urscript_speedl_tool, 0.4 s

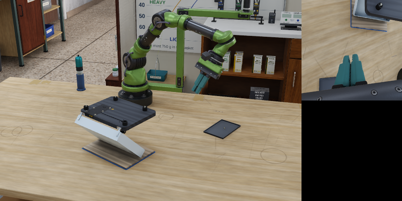R 171 612 1503, -50 85 -16, -80 -38 47, 6. Camera 840, 0 40 92, 100 1 0

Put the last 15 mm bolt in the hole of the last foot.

speedl(in_tool([0.204, 0.104, 0.095, -0.40, 0.54, 0.61]), a=5)
rq_move(255)
